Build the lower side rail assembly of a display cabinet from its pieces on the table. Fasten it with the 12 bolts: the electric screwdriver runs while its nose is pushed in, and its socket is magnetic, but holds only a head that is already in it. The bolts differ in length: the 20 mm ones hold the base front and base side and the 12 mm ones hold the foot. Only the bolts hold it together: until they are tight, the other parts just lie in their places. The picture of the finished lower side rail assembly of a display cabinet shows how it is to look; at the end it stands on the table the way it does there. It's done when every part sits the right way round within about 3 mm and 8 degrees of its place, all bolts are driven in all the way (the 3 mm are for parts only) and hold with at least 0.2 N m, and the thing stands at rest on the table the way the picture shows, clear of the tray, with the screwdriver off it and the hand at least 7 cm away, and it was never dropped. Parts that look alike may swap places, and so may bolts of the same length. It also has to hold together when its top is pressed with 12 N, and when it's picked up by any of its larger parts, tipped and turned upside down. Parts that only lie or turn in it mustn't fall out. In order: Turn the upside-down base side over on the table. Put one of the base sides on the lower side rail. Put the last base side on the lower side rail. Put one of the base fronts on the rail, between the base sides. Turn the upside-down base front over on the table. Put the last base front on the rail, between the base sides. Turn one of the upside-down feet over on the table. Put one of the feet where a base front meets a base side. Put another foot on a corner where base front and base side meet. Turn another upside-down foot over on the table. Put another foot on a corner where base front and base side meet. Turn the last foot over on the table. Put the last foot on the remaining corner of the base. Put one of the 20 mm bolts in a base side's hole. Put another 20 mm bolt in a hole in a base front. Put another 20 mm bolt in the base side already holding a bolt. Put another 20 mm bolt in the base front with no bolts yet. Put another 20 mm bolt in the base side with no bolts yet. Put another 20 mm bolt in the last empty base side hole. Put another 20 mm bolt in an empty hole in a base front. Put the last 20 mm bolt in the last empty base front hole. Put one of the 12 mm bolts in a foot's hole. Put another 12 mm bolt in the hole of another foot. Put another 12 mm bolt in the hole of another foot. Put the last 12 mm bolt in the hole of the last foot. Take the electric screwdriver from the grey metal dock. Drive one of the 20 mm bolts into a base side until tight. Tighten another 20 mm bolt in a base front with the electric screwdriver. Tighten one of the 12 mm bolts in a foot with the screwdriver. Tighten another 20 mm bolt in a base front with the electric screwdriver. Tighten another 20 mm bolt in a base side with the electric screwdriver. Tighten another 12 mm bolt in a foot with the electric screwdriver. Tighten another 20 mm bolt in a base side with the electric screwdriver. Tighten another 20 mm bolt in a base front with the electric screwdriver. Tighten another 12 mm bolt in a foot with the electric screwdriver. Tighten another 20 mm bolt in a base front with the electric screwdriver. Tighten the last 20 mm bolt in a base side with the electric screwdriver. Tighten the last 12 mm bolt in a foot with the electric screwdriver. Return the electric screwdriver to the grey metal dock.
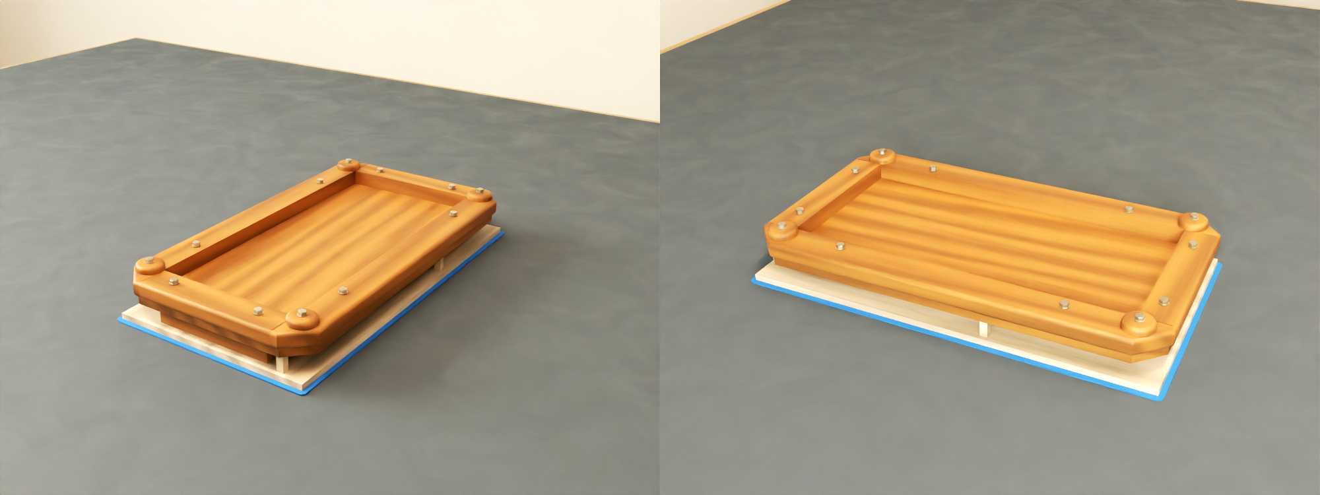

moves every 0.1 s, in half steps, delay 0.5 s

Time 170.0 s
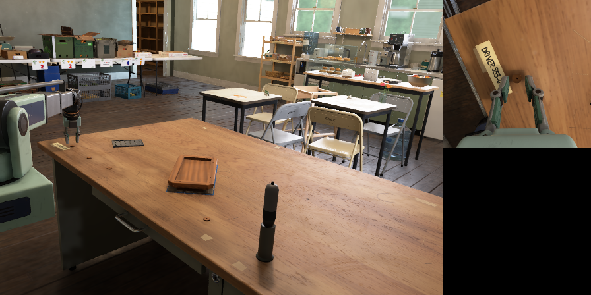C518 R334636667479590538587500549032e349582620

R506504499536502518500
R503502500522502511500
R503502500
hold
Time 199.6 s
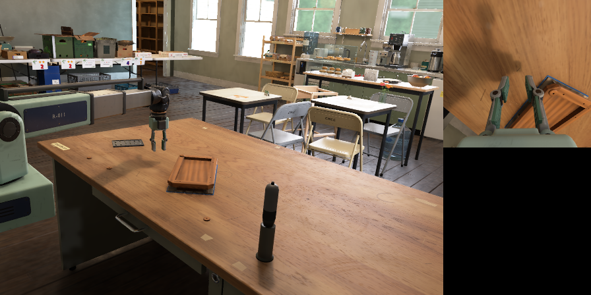C518 R437628630500600500587500549032e427570606

R363512506
R363512506
R363512503
R363512503
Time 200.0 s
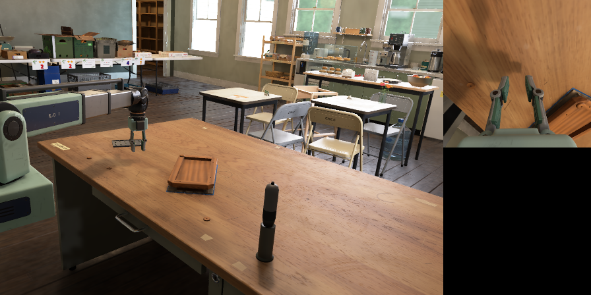C518 R415630630500600500587500549032e408572605

R364512502
R378516499
R398520499
R430524499
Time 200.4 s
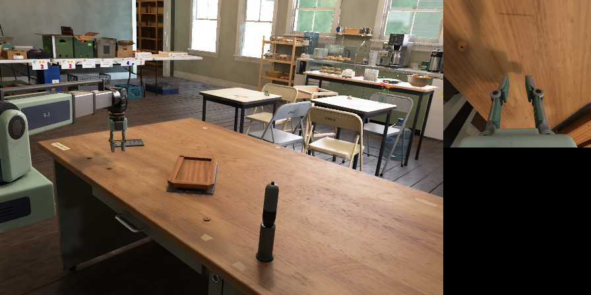C518 R393632631500600500587500549032e389573606

R458524500
R480518501
R493510500
hold
